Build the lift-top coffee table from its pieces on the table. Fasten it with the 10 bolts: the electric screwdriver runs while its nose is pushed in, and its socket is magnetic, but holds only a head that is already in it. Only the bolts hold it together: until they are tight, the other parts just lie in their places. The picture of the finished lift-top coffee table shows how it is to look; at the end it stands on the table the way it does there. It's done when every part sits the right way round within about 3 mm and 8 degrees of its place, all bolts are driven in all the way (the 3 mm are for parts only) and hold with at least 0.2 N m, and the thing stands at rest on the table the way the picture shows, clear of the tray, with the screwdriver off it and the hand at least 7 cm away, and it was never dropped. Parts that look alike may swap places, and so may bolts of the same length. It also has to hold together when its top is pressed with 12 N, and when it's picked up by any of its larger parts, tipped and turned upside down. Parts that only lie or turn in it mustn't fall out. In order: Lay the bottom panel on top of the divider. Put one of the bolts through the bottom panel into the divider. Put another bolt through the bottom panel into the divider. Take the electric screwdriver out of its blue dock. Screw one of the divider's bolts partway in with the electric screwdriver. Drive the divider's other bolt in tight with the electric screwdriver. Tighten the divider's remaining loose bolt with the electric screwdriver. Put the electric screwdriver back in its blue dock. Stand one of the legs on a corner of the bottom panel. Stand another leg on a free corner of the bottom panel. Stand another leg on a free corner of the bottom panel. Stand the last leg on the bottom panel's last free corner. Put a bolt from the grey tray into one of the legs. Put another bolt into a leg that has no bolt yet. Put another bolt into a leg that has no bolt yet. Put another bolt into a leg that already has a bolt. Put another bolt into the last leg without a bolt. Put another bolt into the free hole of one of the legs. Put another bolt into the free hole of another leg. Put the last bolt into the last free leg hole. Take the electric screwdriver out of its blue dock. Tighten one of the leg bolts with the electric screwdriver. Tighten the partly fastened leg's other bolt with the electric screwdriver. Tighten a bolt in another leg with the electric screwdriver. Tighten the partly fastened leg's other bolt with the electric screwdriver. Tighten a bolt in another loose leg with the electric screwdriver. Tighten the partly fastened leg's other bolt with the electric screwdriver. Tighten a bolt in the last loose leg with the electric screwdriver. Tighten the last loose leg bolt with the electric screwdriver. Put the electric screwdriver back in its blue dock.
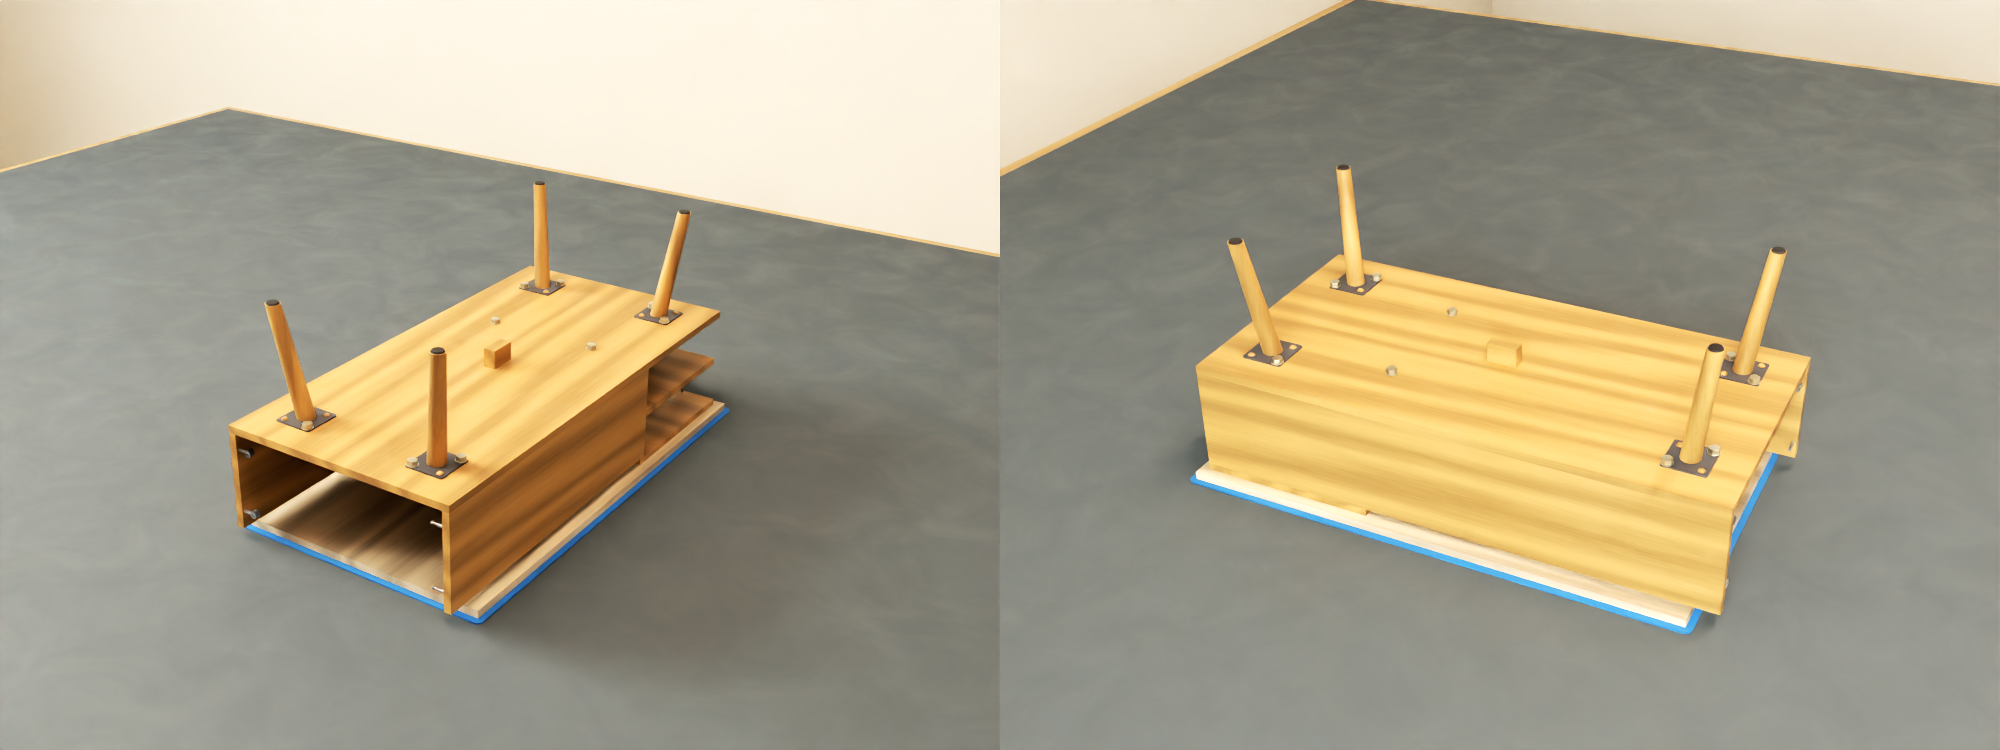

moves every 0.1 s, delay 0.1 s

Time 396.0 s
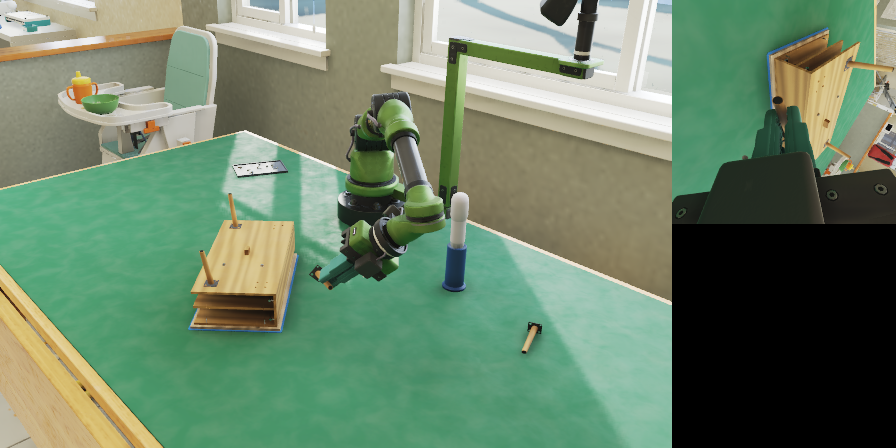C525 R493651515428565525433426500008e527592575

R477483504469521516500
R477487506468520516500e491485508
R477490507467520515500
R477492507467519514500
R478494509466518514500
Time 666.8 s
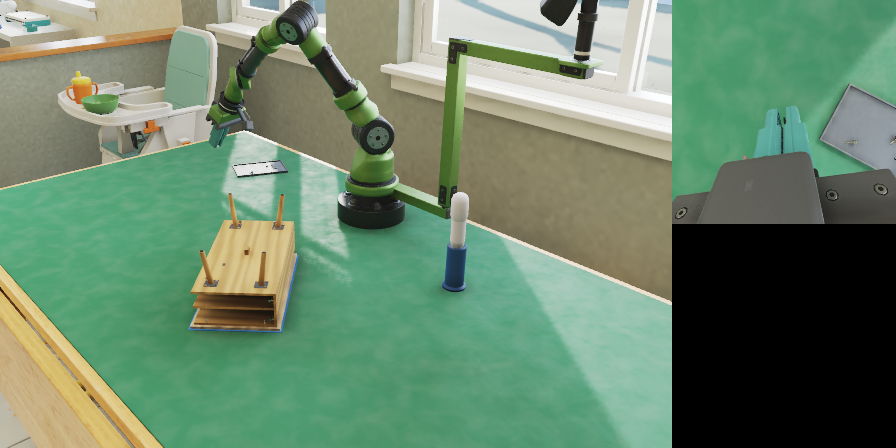C525 R414654703460587528557500582006e480562636

R480497452499495500500
R482499451499495499500
R484500448500494499500
R486500446500494500500e507505470
R489500445500495500500
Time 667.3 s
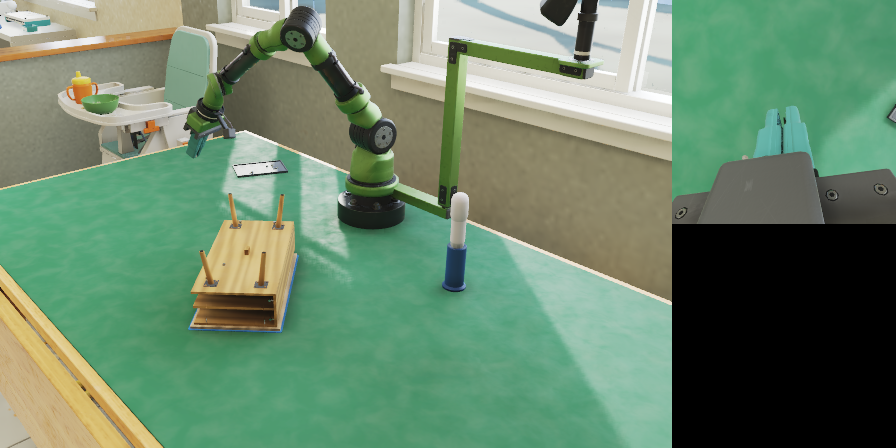C525 R404653675458587524549500587006e483564621

R493499444500495500500
R496499445499494500500
R498499447499494500500
R499499447500495500500
R500499446500495500500
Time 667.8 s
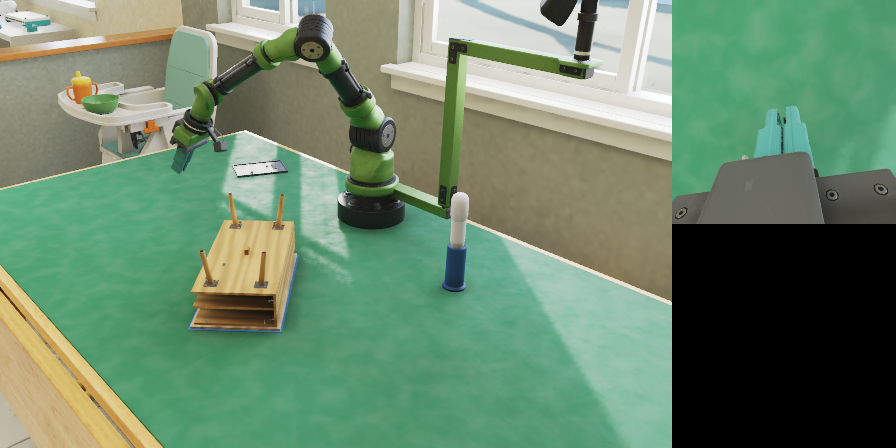C525 R402652646456588519540500592006e491566607

R502499447500494500500
R505500448500494500500
R510501448499495500500e521507479
R514501448499495500500
R517501449500494500500
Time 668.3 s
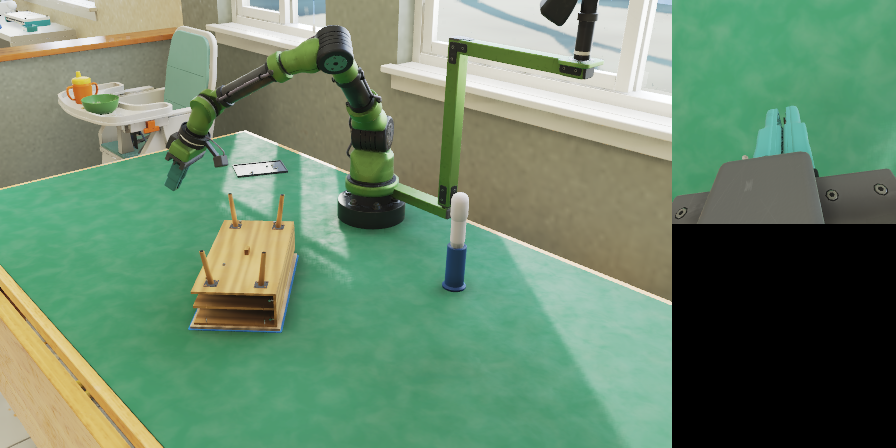C525 R406652617454588514531501595006e503569596

R520500450500494500500
R525500453500495500500
R529501455500495500500
R533501458500495500500
R538500460500495500500e539505494
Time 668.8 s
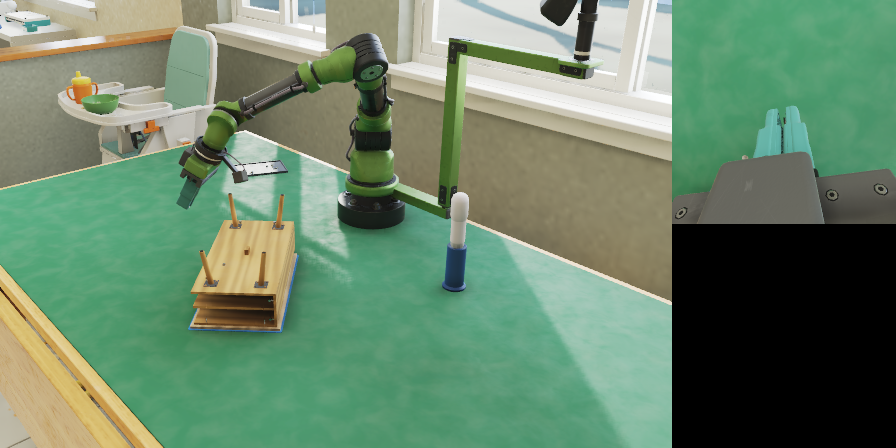C525 R421652592452587510521500598006e520572590

R537500465500495500500e535500501
R533501471500496500500e519485517
R531502474500496500500e501471534
R534501472500495500500e493468540
R538499470500495500500e492475536
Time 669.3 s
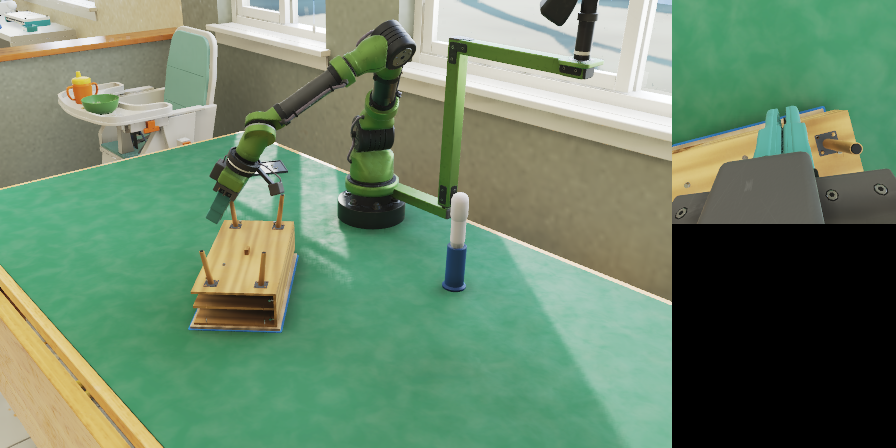C525 R440653576452587506512500599006e528563600

R541500470500496501500
R543502471500497501500
R543503474500497500500
R541502477500498500500
R534504484
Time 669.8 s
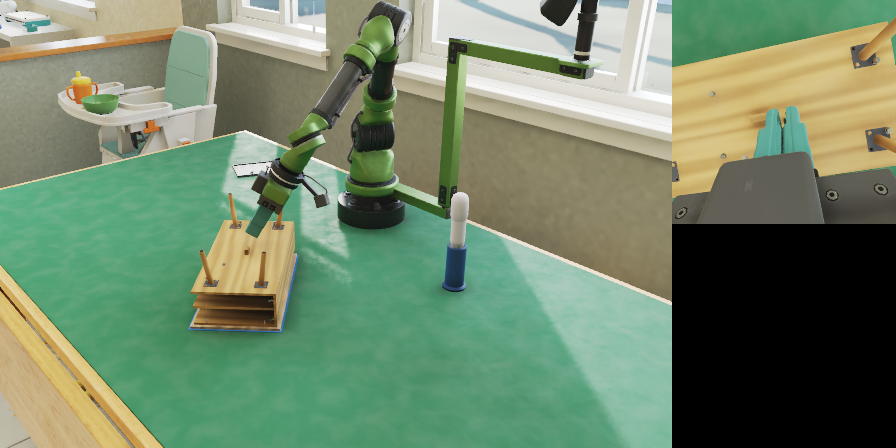C525 R462654561450587503506500600006e528557609

R524505490e497499502
R513508495
R506511497
R502510499e496502496
R501506501
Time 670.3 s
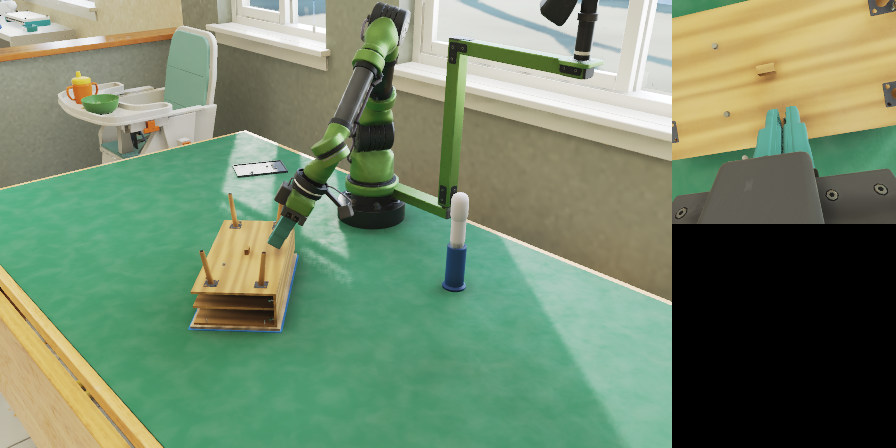C525 R470658558450587503506499600006e527558608

R500504501
R500504500500499500514e496500500
R499502500500500500505
hold
hold
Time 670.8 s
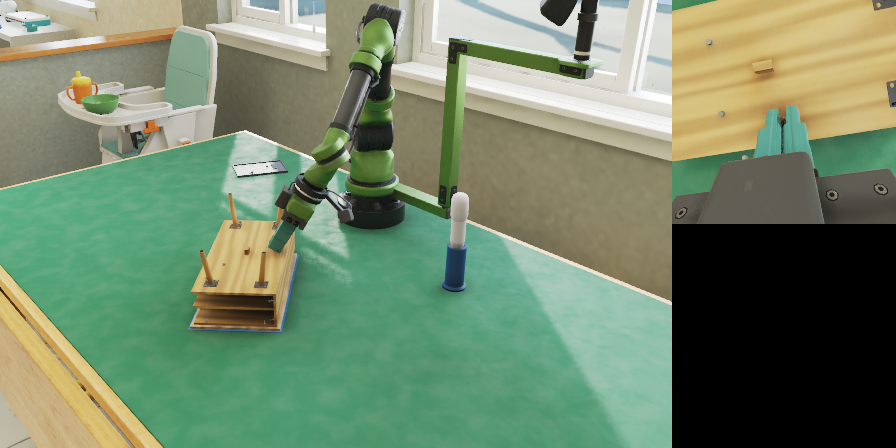C525 R469659558450587503506500600006e525558608

hold
hold
R500500500500500501500
R500499501500500505500
R501498501500500511500e508502498
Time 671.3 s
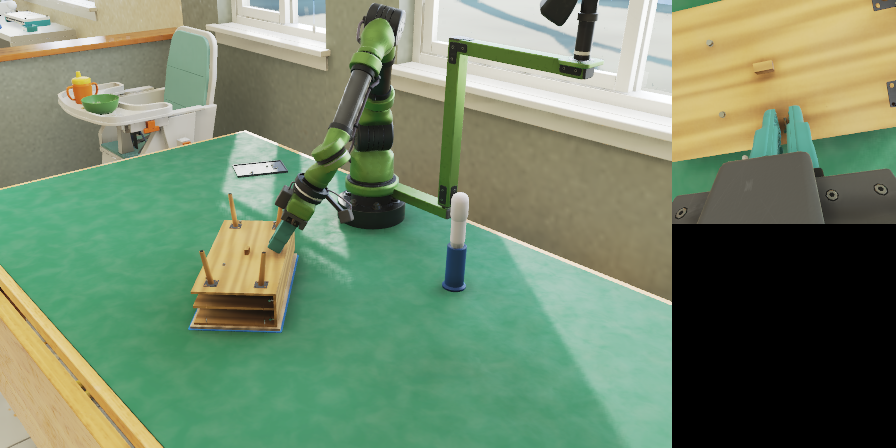C525 R469659558448585503506500600011e526558608

R501498500501499516500e510504494
R501499500501500518500
R501498500501500518500
R502498500501500518500
R502498500501500519500
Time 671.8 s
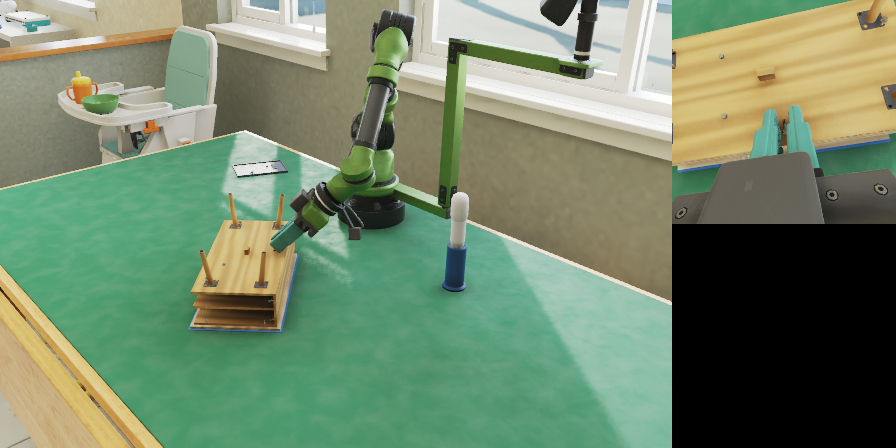C525 R470658559424565505506500600011e531561603

R501499500501500519500
R501499500501500519500
R501499500501500518500
R501499499501500517500
R502499499501499515500e502516483
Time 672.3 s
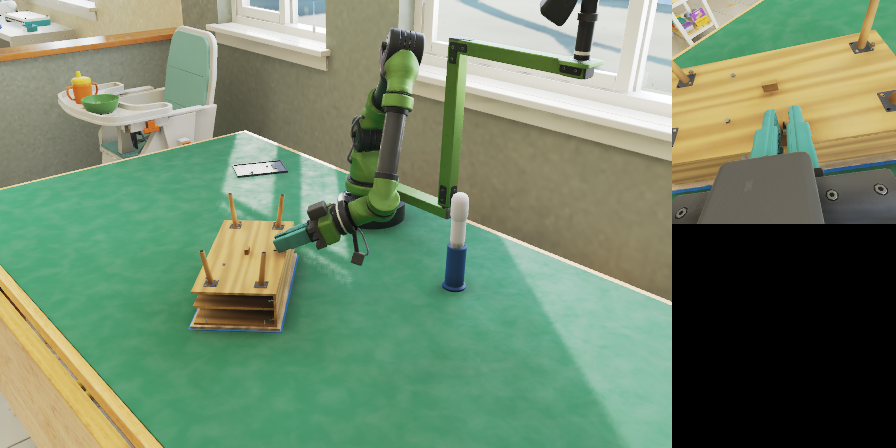C525 R471658559407536506506500600011e535570593

R502501500500500509500
R500502501500500503500e495504495
hold
hold
hold
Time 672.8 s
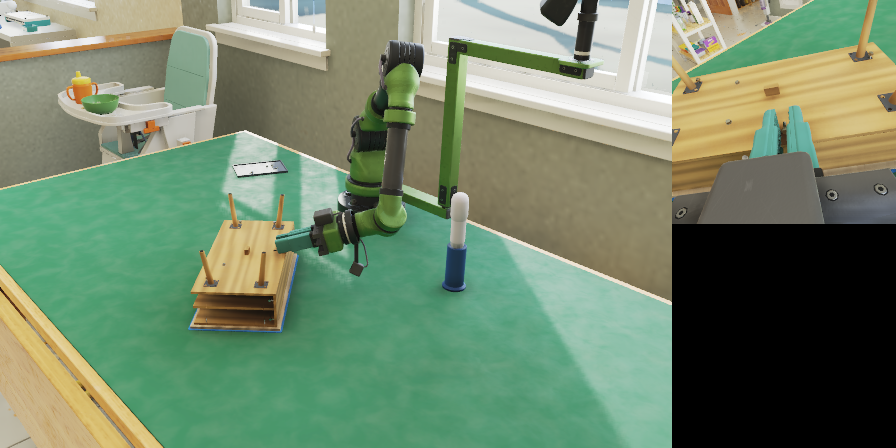C525 R471658559404528505506500600011e534573590

R500500500500500500489
hold
hold
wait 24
R500499500
R500497500
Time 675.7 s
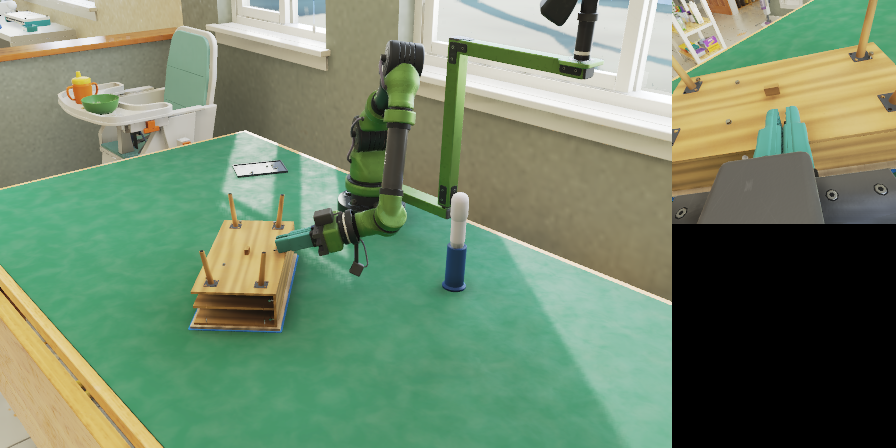C525 R471658559404528505506500600006e534572590

R499494501e493495504
R497492502501500499500
R493492505503500495500e483486512
R488493509506498487500
R483495512508497481500
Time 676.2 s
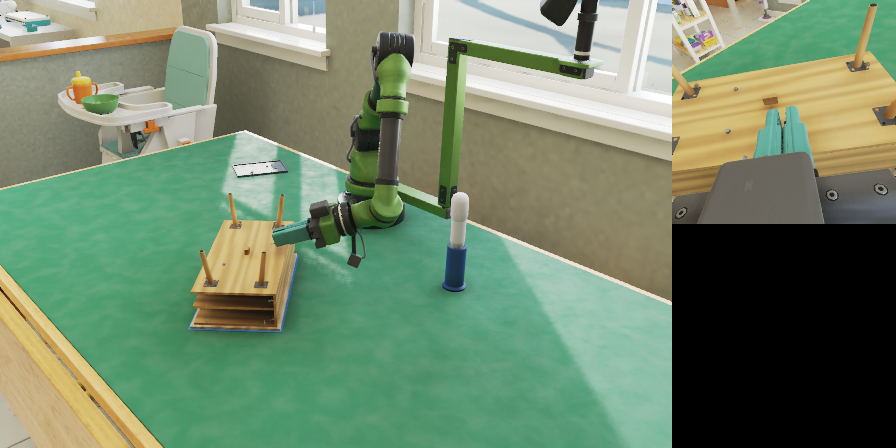C525 R468654561407536506504495600006e527566596

R482497512509496478500
R482498512510495477500
R483498511510494477500
R483498512509493477500
R483498512508492476500
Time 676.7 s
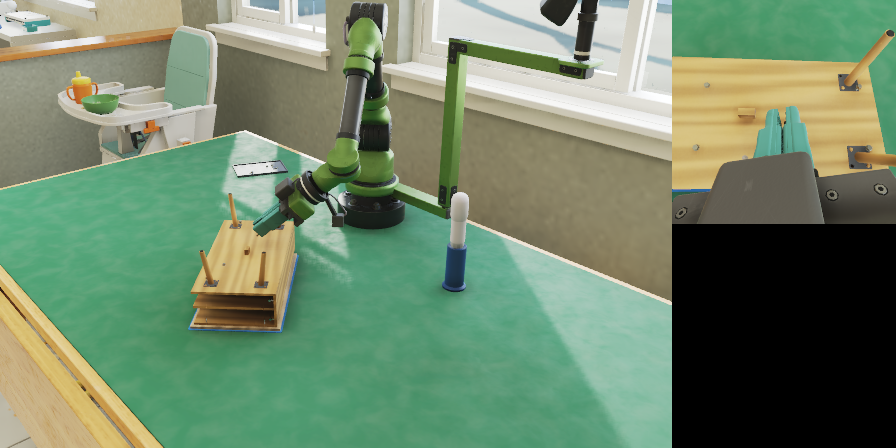C525 R459653567429570507489479597006e516556614

R483499512507491476500
R483500512506491477500
R483500512506490477500
R484500512505490477500
R484500511504489477500
